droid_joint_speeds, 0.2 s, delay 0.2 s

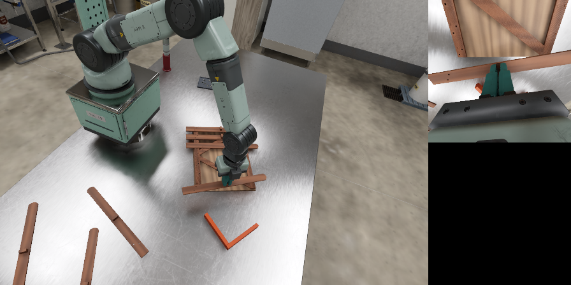R joints 5 53 -7 100 11 28 35, 488 -112 79, 0 0 -100, 80 60 0, 7. Camera 527 -560 773, -16 64 -75, 92 37 12

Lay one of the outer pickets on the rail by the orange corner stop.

[-0.08, 0.16, -0.03, -0.09, 0.11, -0.05, 0.20, 1.00]
